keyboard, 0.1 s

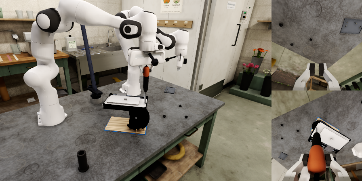R 61 252 837, 1 100 -1, -94 1 -35, 34. L 339 349 1216, 0 100 0, 25 0 97, 9. Camera 649, 1 41 91, 100 -2 0

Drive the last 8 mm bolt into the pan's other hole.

R> r1 x10
